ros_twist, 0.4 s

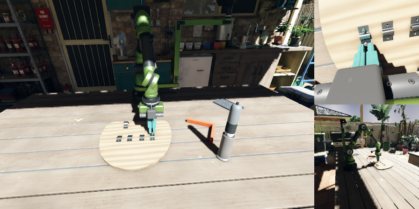R 403 36 36, 5 -1 -100, -3 -100 0, 6. Camera 906 29 422, -88 5 -47, 7 100 -2

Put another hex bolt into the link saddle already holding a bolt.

twist: {linear: {x: 0.000, y: 0.000, z: -0.011}, angular: {x: 0.00, y: 0.00, z: 0.00}}
gripper: {position: 0.004}
